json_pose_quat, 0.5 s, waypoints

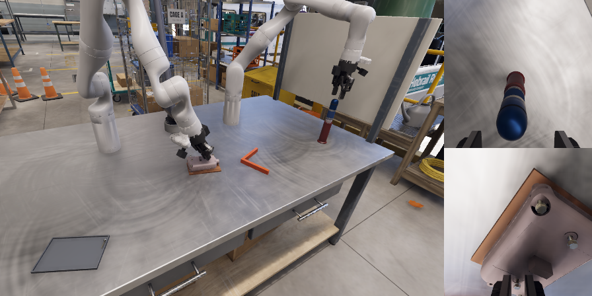R 392 -19 68, -9 44 -90, -96 -29 -4, 12. L 472 635 264, 0 0 -100, 87 -50 0, 63. Camera 1053 -381 554, -71 47 -52, 52 85 6
{"right": {"position": [0.392, -0.019, 0.068], "rotation": [0.153, -0.784, 0.577, 0.170], "gripper": 0.012}, "left": {"position": [0.472, 0.635, 0.264], "rotation": [0.001, -0.866, -0.500, 0.001], "gripper": 0.063}}

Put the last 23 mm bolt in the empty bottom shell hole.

{"right": {"position": [0.393, -0.020, 0.083]}}
